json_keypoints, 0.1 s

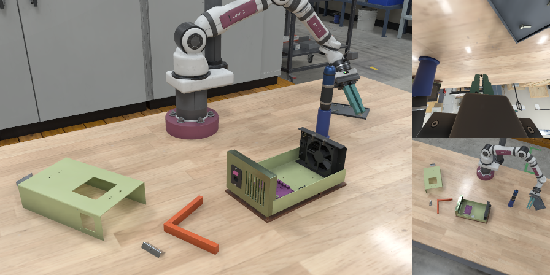R 264 460 64, 75 -10 -65, 23 97 12, 6. Camera 1120 -579 583, -78 44 -44, 49 87 0
{"arm": {"points": [174.2, 472.2, 142.7, 261.1, 447.2, 62.7, 267.2, 472.5, 65.7]}}

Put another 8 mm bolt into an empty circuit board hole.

{"arm": {"points": [212.6, 457.4, 157.9, 288.8, 428.4, 69.3, 296.2, 446.9, 71.9]}}
